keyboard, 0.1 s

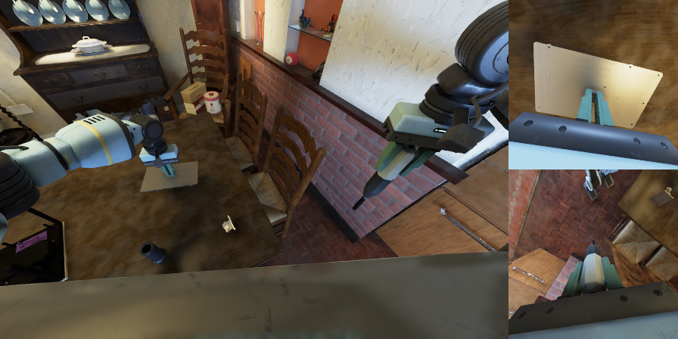R 282 260 226, 1 100 -1, -95 1 30, 33. L -330 519 418, -2 100 -4, -98 -3 -20, 7. Base. Camera 632, 0 77 64, 100 0 0

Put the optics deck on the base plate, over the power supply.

R> x11 L> a11 r13 s5 q10 x7
